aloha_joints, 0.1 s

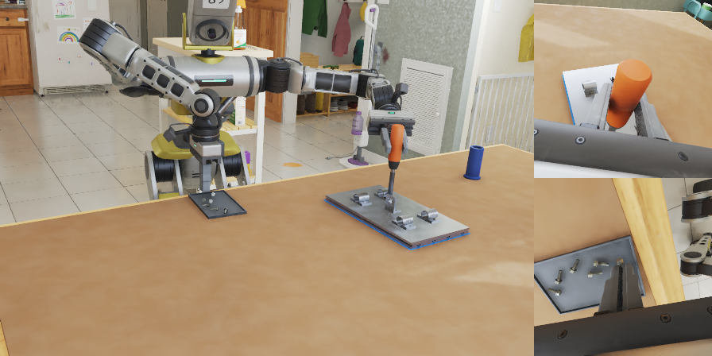R joints 121 23 -130 100 -63 62 147, 442 -110 791, 0 0 -100, -100 -4 0, 3. L joints 79 72 -76 100 72 -28 16, 605 320 912, 87 -31 -40, -34 -94 -1, 30. Torso joints 238. Base. Camera 1709 -435 1285, -88 34 -34, 34 94 4
[1.378, 1.249, -1.321, 1.737, 1.254, -0.496, 0.283, 0.27, 2.116, 0.407, -2.266, 1.744, -1.101, 1.083, 2.572, 0.02, 0.238, 0.000, 0.000, 0.000]

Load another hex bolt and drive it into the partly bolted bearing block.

[1.367, 1.244, -1.327, 1.730, 1.250, -0.484, 0.285, 0.18, 2.123, 0.408, -2.261, 1.742, -1.092, 1.094, 2.568, 0.00, 0.237, 0.000, 0.000, 0.000]
